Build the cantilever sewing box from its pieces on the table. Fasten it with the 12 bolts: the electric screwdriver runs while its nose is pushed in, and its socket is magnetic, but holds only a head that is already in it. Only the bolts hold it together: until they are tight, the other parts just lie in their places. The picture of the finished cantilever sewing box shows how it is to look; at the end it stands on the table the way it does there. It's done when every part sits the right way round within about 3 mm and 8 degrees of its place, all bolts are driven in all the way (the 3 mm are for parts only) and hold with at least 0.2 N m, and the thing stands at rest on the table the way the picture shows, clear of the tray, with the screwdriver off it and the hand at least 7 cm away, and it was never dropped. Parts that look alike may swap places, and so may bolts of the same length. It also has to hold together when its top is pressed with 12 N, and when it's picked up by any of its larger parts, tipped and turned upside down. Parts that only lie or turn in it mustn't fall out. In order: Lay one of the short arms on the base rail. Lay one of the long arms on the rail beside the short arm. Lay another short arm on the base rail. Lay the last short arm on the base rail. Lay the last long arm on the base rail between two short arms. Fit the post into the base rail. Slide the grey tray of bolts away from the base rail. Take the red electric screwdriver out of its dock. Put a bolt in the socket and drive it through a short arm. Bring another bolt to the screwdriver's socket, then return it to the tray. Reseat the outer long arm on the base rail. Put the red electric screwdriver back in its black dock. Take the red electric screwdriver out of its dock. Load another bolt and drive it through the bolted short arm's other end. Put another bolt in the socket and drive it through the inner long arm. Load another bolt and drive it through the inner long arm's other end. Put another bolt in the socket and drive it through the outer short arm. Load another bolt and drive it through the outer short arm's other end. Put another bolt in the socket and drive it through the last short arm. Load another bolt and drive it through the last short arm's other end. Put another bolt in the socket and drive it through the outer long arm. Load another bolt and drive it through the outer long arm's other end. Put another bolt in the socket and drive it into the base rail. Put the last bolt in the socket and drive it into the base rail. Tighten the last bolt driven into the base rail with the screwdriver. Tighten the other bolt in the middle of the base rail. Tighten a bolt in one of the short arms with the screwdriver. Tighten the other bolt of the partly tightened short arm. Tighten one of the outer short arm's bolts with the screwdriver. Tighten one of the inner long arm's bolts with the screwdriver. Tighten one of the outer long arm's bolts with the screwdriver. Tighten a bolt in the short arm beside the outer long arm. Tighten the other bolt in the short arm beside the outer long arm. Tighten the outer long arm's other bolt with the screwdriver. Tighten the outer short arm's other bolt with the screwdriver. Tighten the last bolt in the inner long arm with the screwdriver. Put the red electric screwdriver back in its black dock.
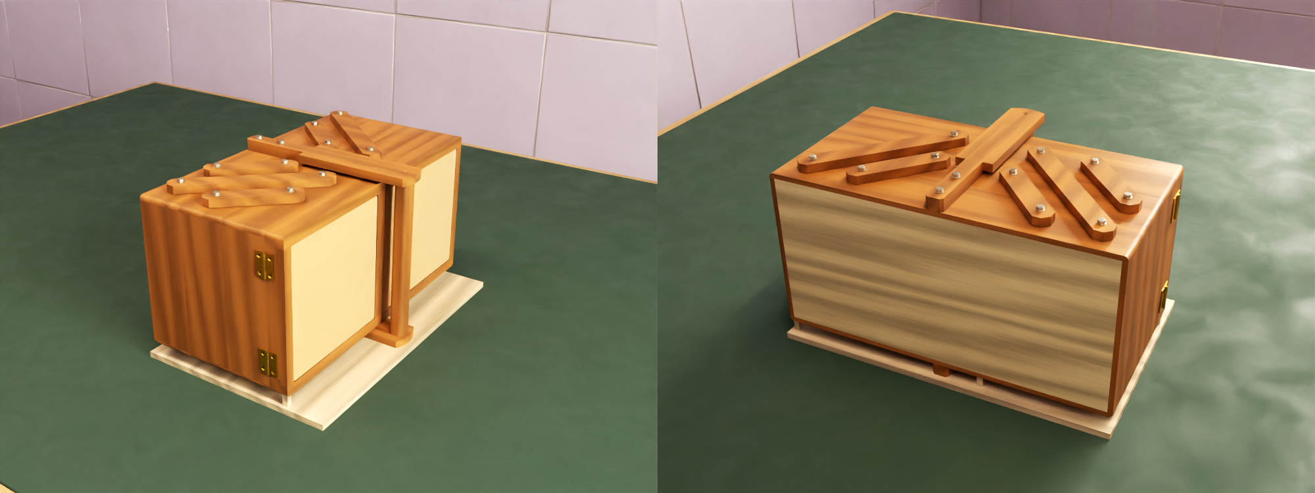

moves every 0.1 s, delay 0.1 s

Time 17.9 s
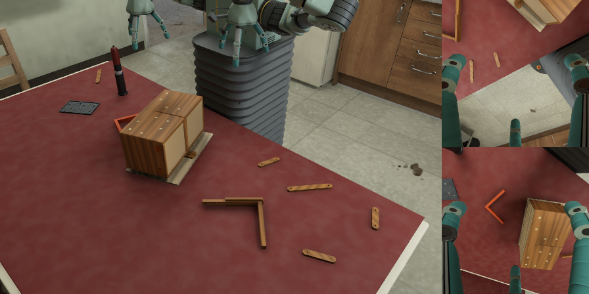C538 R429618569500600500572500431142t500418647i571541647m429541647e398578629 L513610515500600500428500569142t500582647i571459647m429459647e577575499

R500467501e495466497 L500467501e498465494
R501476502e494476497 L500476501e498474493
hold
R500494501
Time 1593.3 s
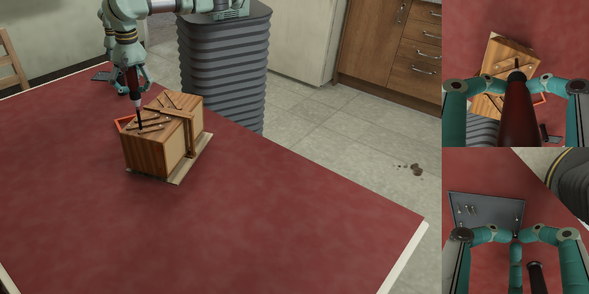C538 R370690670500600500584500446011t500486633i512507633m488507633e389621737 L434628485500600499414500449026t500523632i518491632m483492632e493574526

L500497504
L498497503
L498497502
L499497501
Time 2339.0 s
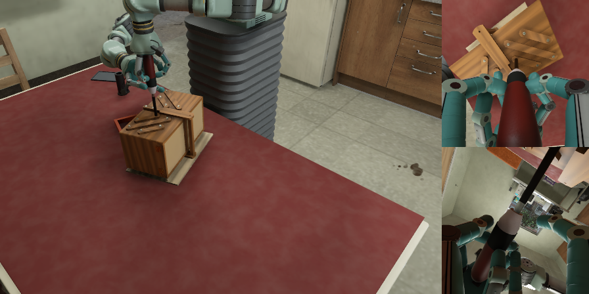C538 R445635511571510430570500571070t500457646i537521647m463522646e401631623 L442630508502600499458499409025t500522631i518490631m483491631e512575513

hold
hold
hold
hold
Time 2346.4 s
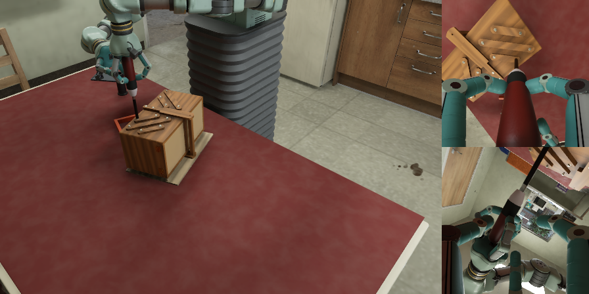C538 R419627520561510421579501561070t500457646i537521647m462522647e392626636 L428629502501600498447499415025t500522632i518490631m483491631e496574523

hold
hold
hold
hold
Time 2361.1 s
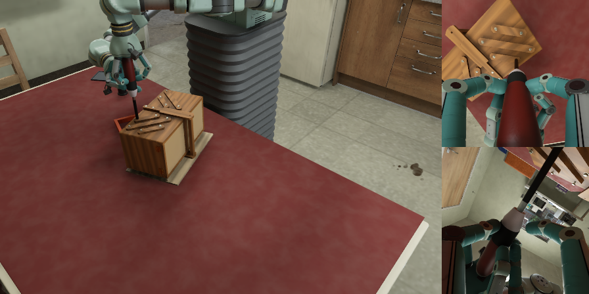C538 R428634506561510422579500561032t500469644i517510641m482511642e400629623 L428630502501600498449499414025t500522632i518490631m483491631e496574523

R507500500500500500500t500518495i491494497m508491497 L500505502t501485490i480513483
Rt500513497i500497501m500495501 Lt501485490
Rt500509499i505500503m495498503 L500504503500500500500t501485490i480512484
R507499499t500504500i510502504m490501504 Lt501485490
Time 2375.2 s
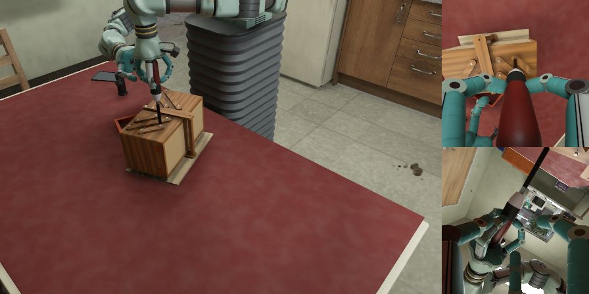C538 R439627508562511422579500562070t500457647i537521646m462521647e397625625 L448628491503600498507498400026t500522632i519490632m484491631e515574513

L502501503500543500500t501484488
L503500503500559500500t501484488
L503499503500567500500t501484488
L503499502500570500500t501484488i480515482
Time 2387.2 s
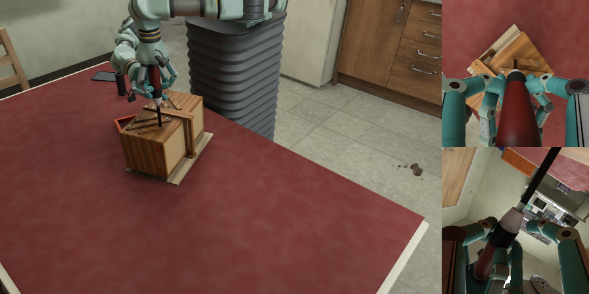C538 R451635494561510421579501561046t500463647i523513647m476517646e410630611 L448631491500600496447497415026t500522631i519490631m483491631e517575511

Rt500510497i491495496m506493497 Lt501484489
Rt500521493i480489489m517487490 Lt501484489
Rt500530488i471483481m527481482 Lt501484489
Rt500530487m524482483 Lt501485489
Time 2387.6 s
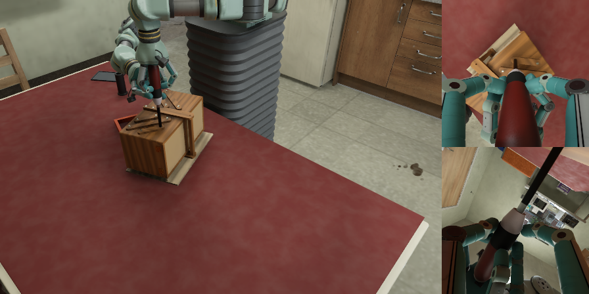C538 R450635493560510421579501561025t500467646i511509642m489510641e410629611 L448631492500600496447497415026t500522631i518489631m482491632e517575511

Rt500531487i480485486m517486489 Lt501485489i479516481m513507492
Rt500531486i482486488m508489494 L500503502i482518482
Rt500530487i483485488m507488494 Li483517484m515505492
Ri483484487 Li484516485
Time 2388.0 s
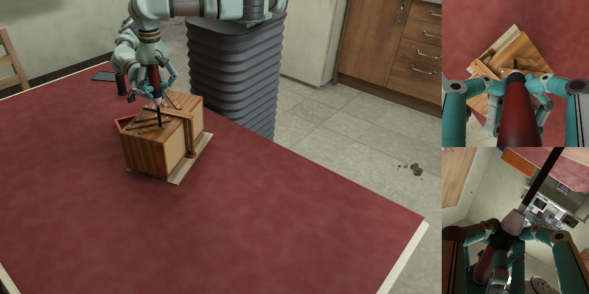C538 R450635493560510421579501561021t500467646i509508641m495509639e410629611 L448631492500600496447497415026t500522631i517488631m481492631e517575511

Rm508487493
Ri483483487 L501504502
Rm507486493 Li483517484
Ri484482487
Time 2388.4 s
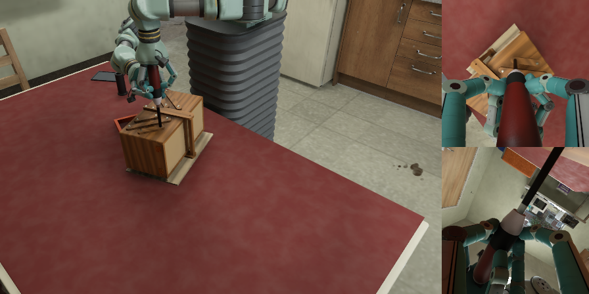C538 R450635493560510421579501561021t500467646i510508641m495509640e410629611 L448631492500600496447497415026t500522631i517489631m482491631e517575511

Ri484482486 L501505502
Li483517485
Rt500531486i484481486m506486493
hold
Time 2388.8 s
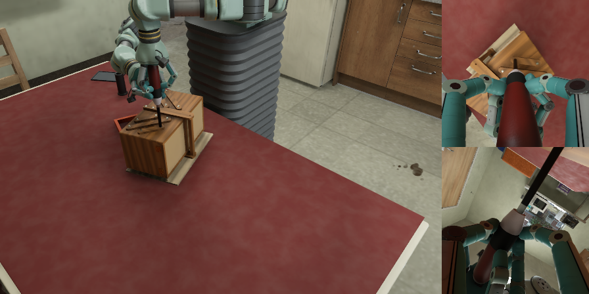C538 R450635493560510421579501561021t500467646i510508642m495509640e410629611 L448631492500600496447497415026t500522631i517489631m482491631e518575511

R502496502
R502497502i485481486m505486494 Lm515505492
L500504502
Ri485480486m504486494 L500505501i484517485
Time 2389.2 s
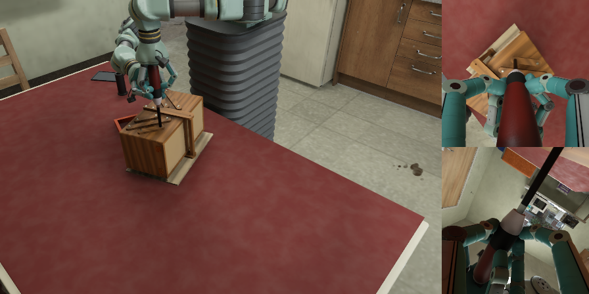C538 R450635493560510421579501561021t500467646i510507642m494509640e410630611 L448631492500600496447497415026t500522631i518489631m482491631e518575511

R502497503
hold
Ri486480486m503486495
hold
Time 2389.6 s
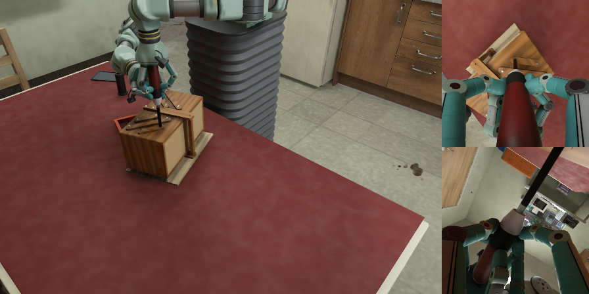C538 R450635494560510421580501561021t500466646i510507642m494508640e410630611 L448631492500600496447497415026t500522631i518489631m482491631e517575511

Lm515505492
Ri486479486m502486495
hold
Ri487479486 Lm515504492
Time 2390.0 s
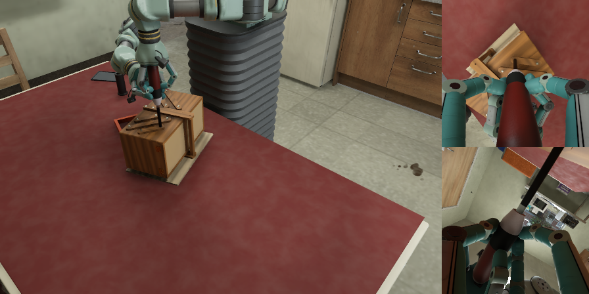C538 R450635494560510421580501561021t500466646i510507642m494508640e410630611 L448631492500600496447497415026t500522631i518489631m482491631e517575511

Rm501486496
R502496502 Li484518485
Rt500531487i486481487m501489497 L501504502
Rt500515495i492492495m501496499 L501502502
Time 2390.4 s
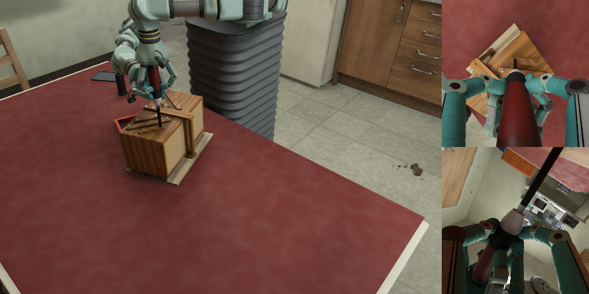C538 R450635494560510421580501561022t500466646i510507642m494508641e410630611 L448631492500600496447497415026t500522631i518489631m482491631e517575511

Rt500499500i500499500m501500500 L501500502i484517486
R502495502t500498500i501500500m499500500 L501498502
Rt500501500i500499500m500499500 L501498502
R501496501t500501500i501500500m498500500 Li483517485
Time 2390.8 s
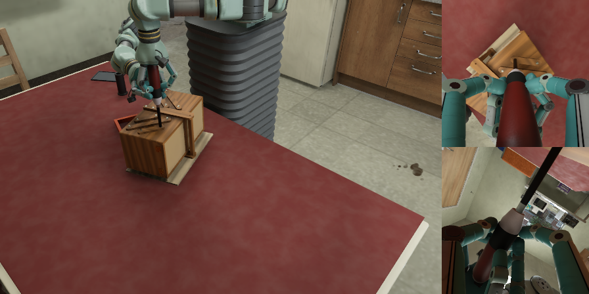C538 R451635494561510421579501561025t500463646i511508642m494509641e410630611 L448631492500600497447497415026t500522631i518490631m483491631e517575511

Rt500499500i503501500m496501500
Rt500488500i522511503m476511504
Rt500484500i530515503m467515505
Rt500489500i523512503m475511504
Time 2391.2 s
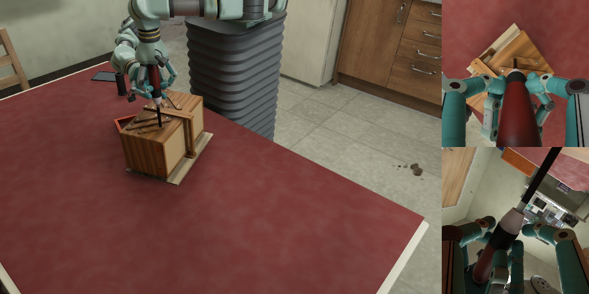C538 R451634494561510421579500561045t500457647i521513644m482514643e410629611 L448631492500600497447497415026t500522631i519490631m483491631e517574511

Rt500499500i510506501m482506502 L501500502i483516486
Rt500506500m488501501
Rt500507500m497500501 Li483517485
Rt500505500m501499501 Li482517485
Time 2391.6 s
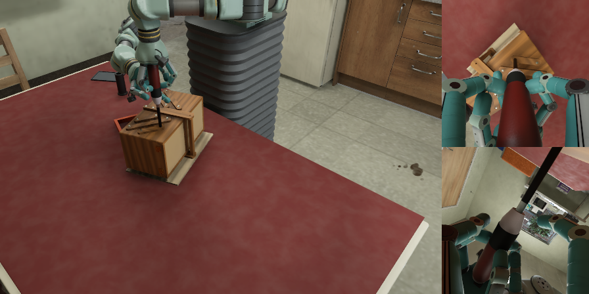C538 R451634494561510421579500561075t500453647i537522646m460523646e410629611 L448630492500600497447497415026t500522631i519490631m483491631e517574511

Rm503499500
hold
Lm513505492
Rm501500500
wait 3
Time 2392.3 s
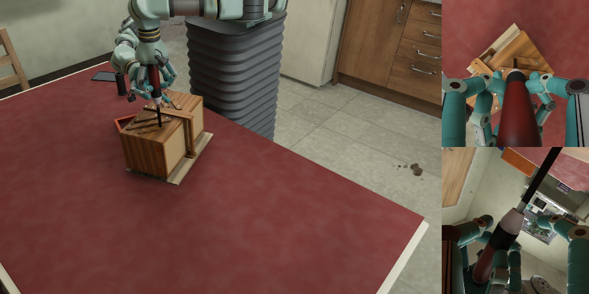C538 R451634494561510421579500561070t500457647i537522646m463522646e410629611 L448630492500600497447497415026t500522631i519490631m483491631e517574511

hold
hold
hold
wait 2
Li482516485
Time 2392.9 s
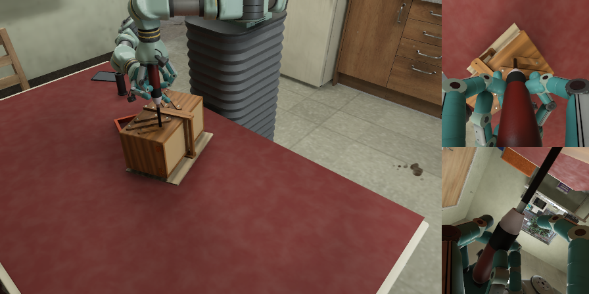C538 R451634494561510421579500561070t500457647i537522646m463522646e410629611 L448630492500600497447497415026t500522631i519490631m483491631e517574511

hold
hold
hold
Lm513506492
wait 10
Lt501484488m513506491
hold
R498496505 L501499502
R494493511 L501496502
R486489520 L501492502
R478484529 L500488502
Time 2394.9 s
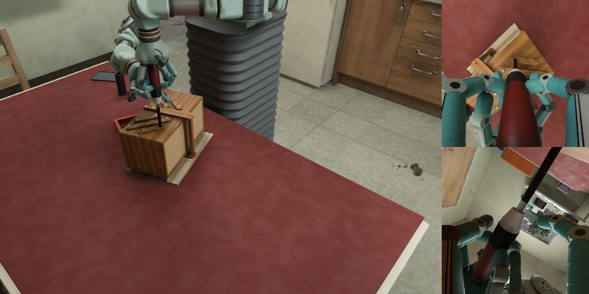C538 R450634494561510421579500561070t500457647i537522646m463522646e409629611 L448630492500600497447497415026t500522631i519490631m483491631e517574511

R474482536500499500500 L501483504499499500500i481517483
R474480540500498500500 L502478508499498500500t501484488i480517482
R481483542500494500500 L505481517500495500500t501484488i481517483
R490487543500490500500 L508487527500491500500t501484488i482516484
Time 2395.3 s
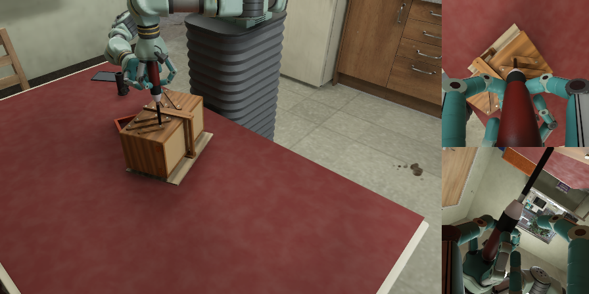C538 R443630503561510421579500561070t500457647i537522646m463522646e401627620 L448627492500600496448497415026t500522632i519490631m483491631e518572512

R497492539500488500500 L509493533501489500500t501484488
R501495533500488500500 L509497532501489500500t501484488i481516484
R502497524500491500500 L508498525501491500500t501484488
Lt501484488
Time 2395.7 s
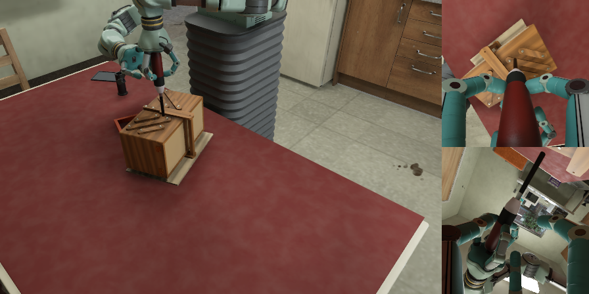C538 R441627514568510428573500569070t500457647i537522646m463522646e396626627 L450624500500600497456497410026t500522632i519490631m483490631e521571511

Lt501484488
Lt501484488
Lt501484488i481516483m513507491
Lt501484488
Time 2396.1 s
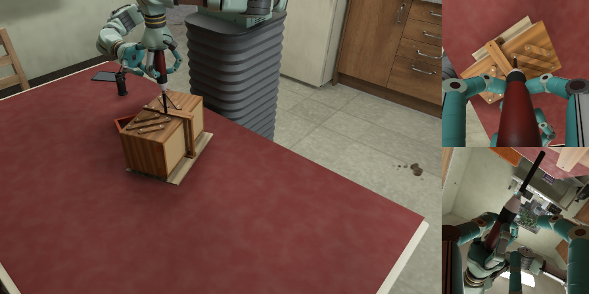C538 R442627518572510431569500572070t500457647i537522646m463522646e395626629 L452625503500600497460498408026t500522632i519490631m483490631e522571510

Lt501484488
Lt501484488
Lt501484488
Lt501484488
Lt501484488
R501498502 Lt501484488
Lt501484488
Lt501484488
Lt501484488
Lt501484488
Lt501484488
Lt501484488
Lt501484488
Lt501484488
Lt501484488
Lt501484488
Lt501484488
Lt501484488
Lt501484488m512508491
Lt501484488
Li480516483
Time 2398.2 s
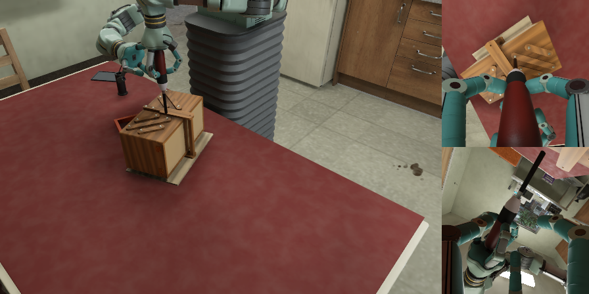C538 R442627518572510431569500572070t500457647i537522646m463522646e395626629 L452625503500600498460498408026t500523632i519490631m483491631e522571510

hold
hold
Li481516484
L501498502499497500500
L501500501499486500500
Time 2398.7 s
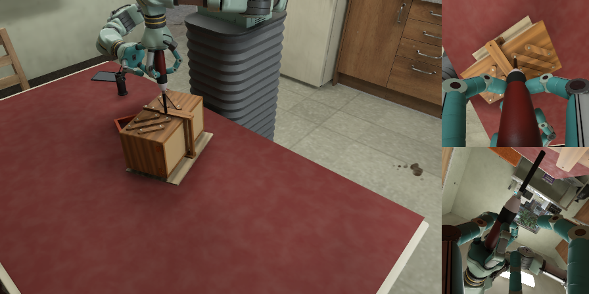C538 R442627518572510431569500572070t500457647i537522646m463522646e395626629 L452625503500600498461498408026t500523632i518490631m483491632e522571510

L501502501499473500500
L501504500500460501500
L501505500500453501500t501483488
L501505500500454501500t501483488
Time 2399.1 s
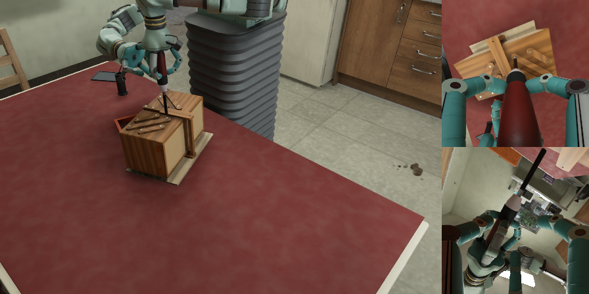C538 R442627518572510431569500572070t500457647i537522646m463522646e395626629 L452626503501600497486497401026t500523632i518490631m483491632e522572510

L502505500500461500500
L502504501500477500500
L501503501499497500500
L501502501500523500500
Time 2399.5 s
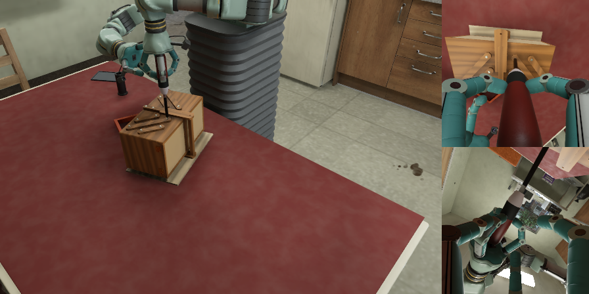C538 R442627518572510431569500572070t500457647i537522646m463522646e395626629 L452628503502600498523497403026t500523632i518490631m483491632e522575509

L502501501500545500500
L502499501500560500500
L503498501500567500500
L503498501500570500500
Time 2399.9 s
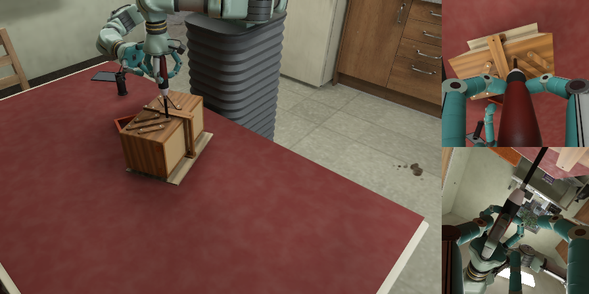C538 R442627518572510431569500572070t500457647i537522646m463522646e395626629 L452629503501600497482497402026t500522632i518490631m483491632e523574509

L503498501500569500500
L502498501500562501500
L502498502500547501500
Rm501496500 L501498503500513501500
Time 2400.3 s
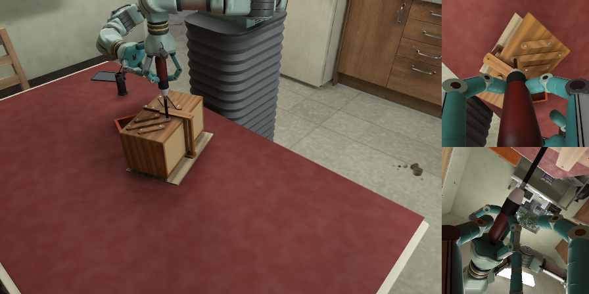C538 R442627518572510431569500572071t500457647i537522646m462524647e395626629 L453629502499600498424498435026t500523632i518490631m483491632e524572509

L500497503499478500500
Rm500499500 L499497503499453500500e492510500
L499497503499445500500t501483487
L499497503500457500500t501483487
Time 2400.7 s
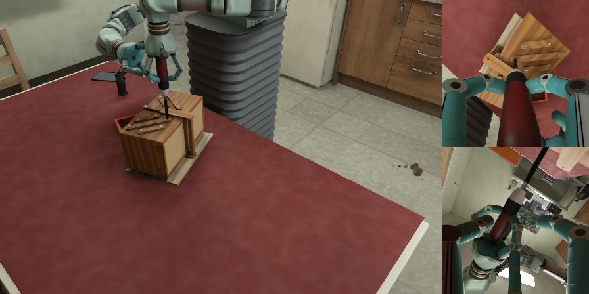C538 R441626518572510431569500572070t500457647i537522646m462520646e395626629 L453629502499600497434497425026t500523632i519490632m483491632e525572509

Rm502501501 L499498502500473500500
Rm501501500
hold
Lt501483487
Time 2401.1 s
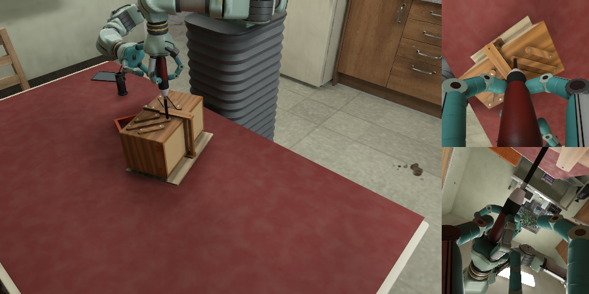C538 R442627518572510431569500572070t500457647i537522646m463522647e395626629 L453629503500600497459497409026t500523632i518490631m483491632e524574509

hold
hold
Lt501483487
Lt501483487
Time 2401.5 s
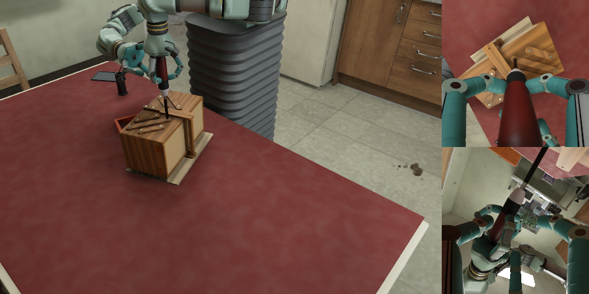C538 R442627518572510431569500572070t500457647i537522646m463522647e395626629 L453629503500600497460497408026t500523632i518490631m483491632e524575509

Lt501483487
Lt501483487
Lt501483487
Lt501483487
Lt501483487
Lt501483487
Lt501483487
Lt501483487
Lt501483487
Lt501483487
Lt501483487
Lt501483487
Lt501483487
Lt501483487
Lt501483487
Lt501483487
Lt501483487
Lt501483487
R504500498 Lt501483487
R508503493 Lt501483487m512508491
R514507486 L501500502t501483487
R521511480 L501502502t501483487
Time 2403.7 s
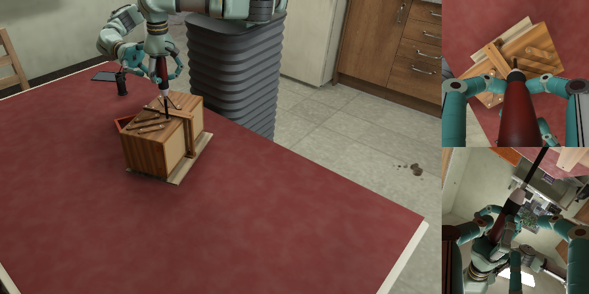C538 R442627517572510431569500572070t500457647i537522646m463522647e396626628 L453629503500600497460497408026t500523632i518490631m483491632e524575509

R525514476500499500500 L501503502t501483487i481515484
R529516474t500501500m500499500 L501505502t501483487
R526515476t500502500i499499500m502499500 Lt501483487
R522513480t500510498i489493498m511493498 L501504501i481515485
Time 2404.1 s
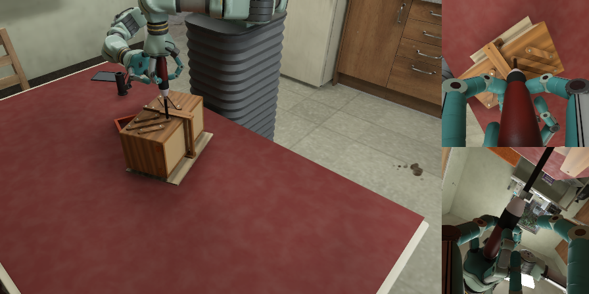C538 R448631511572510432569500573070t500457647i537522646m463522647e401628621 L453630503499600497460497408026t500523632i518490631m483491632e524575509

R515509486t500520495i476486493m524486492
Rt500529490i465480485m534480484
Rt500495501i506504502m493504502 Lt501483487i483514487
Rt500493503i514508506m486506506 Li482515485
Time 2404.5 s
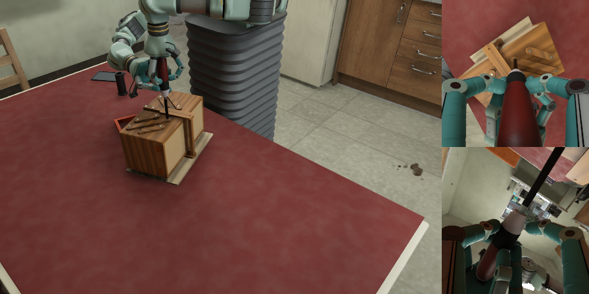C538 R453635505572510432569500573033t500469644i517510641m482513641e406630616 L453630503499600497460497408026t500522632i518490631m483491631e524575509

Rt500500501i504501504m493500505 L500502502t501483487i481515485
Rt500512497i487492496m511491496 Li483514487
Rt500523492i472483486m525483487
R501499502t500527489i471483482m528481482 L500498501t501483487
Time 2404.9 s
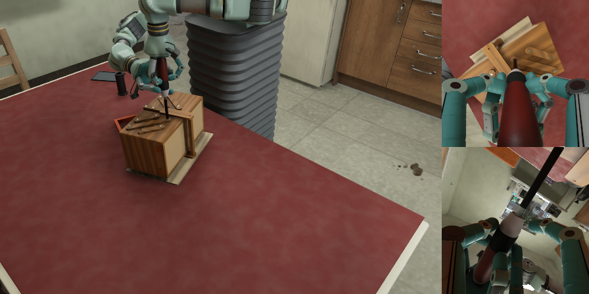C538 R454635504572510432569500573035t500467646i518511644m481513644e407630615 L453630503499600497460497408026t500522632i518490631m483491631e524575509

Ri479487486m521485486 Li481516484
Rt500528488i479486487m515485490 Lm513508491
Rm511486493
Ri481486487 Lt501483487
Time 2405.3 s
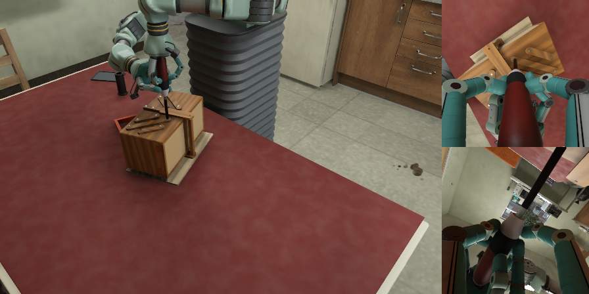C538 R454635504572510432569500573024t500468645i512509642m491511640e407630615 L453630502500600497460497408026t500522632i518490631m482491631e524575509

Rt500522492i487488491m505488496 Lt501483487i482516485
R501499503t500516495i494491496m498491500 Li483516486
Rt500511497i500494499m492494502 Lt501483487i482516485
Rt500509498i503497501m488496503 Lt501483487
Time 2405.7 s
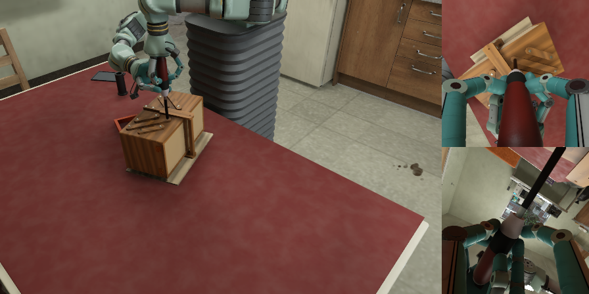C538 R454635504572510432569501573025t500468646i513508643m490510642e407630615 L453630502500600497460497408026t500522632i518490631m482491631e524575509

R501498503t500507498i505498501m488499503 L500501502t501483487
R502496504t500506499i506500502m489500503 L500505502t501483487
R502495504t500505499i506501502m492501502 L499506502t501483487
Rt500504499i505502501m496501501 Li483515487
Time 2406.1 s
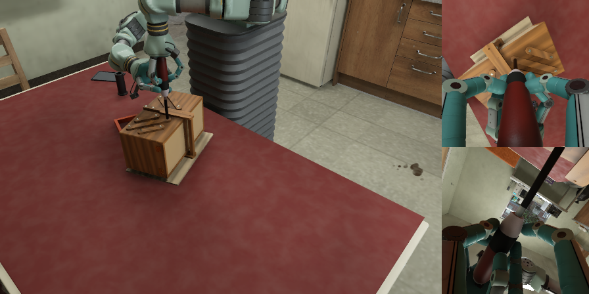C538 R454635505572510432569500573033t500466647i517509644m482511645e406630616 L453630502500600497460497408026t500522632i518490631m482491631e524575509

R502495503t500504499i502503501m497501501 L500505501i484515487
Ri507506501m491504502 L500504501
Rm490505502
R500499501500500500500t500506499m489505502 L500498501500500500500
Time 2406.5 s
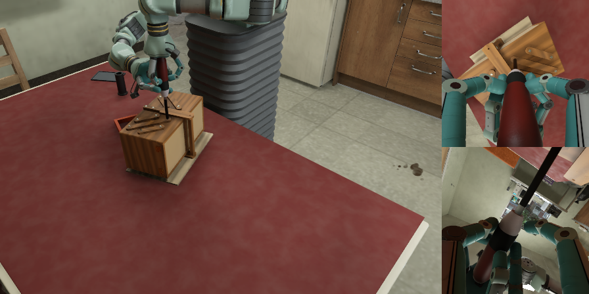C538 R454635505572511432569500573040t500464647i522512646m480513645e406630616 L453630503500600497460497408026t500522631i518490631m483491631e524575509

Rt500507499m491503502
Rt500508499m492501502
R501498502t500508498m493500501
Rt500509498
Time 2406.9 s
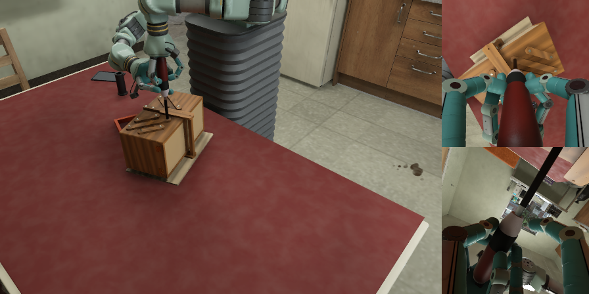C538 R454635505572511432569500573049t500465647i527515646m474518646e406630616 L453630502500600497460497409026t500522631i518490631m483491631e523575509

Rm493499501
Rt500509498m493498501
Rt500509498m493497501
Rt500510497
R503497502m493496501 L500501502
R504495502t500511497 L500504502
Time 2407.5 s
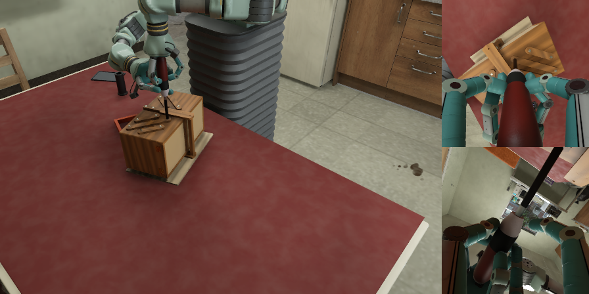C538 R454635505572511432569500573049t500466647i527515646m473518646e406630616 L453630502500600497460497409026t500522631i518490631m483491631e523575509

R505495502499500499500t500504499i496498500m501495501 L500505502
Rt500502499m502496500 L500506502i483514487
R504495502i496498500m502495500
Rt500502499i496498500m503495500
